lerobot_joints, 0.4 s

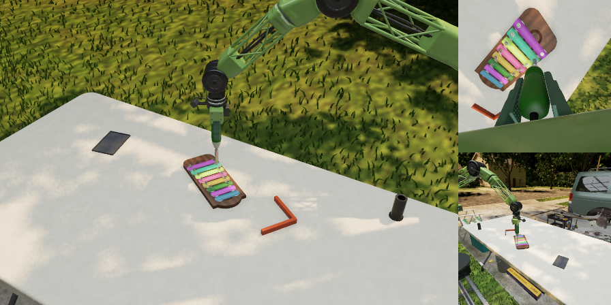R joints -3 63 73 0 45 -6, 1048 59 151, -1 1 -100, 15 -99 -1, 36. Torso joints 791. Base. Camera 812 1473 1123, 11 -80 -59, -99 -14 1
{"j1.pos": -3.3, "j2.pos": 62.6, "j3.pos": 72.8, "j4.pos": 0.3, "j5.pos": 45.1, "j6.pos": -5.8, "grip.pos": 35, "t1.pos": 790.9, "forward.pos": 0.0, "left.pos": 0.0, "turn_left.pos": 0.0}

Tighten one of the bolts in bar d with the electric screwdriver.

{"j1.pos": -3.4, "j2.pos": 62.6, "j3.pos": 72.9, "j4.pos": 0.2, "j5.pos": 44.9, "j6.pos": -21.3, "grip.pos": 20, "t1.pos": 790.9, "forward.pos": 0.0, "left.pos": 0.0, "turn_left.pos": 0.0}
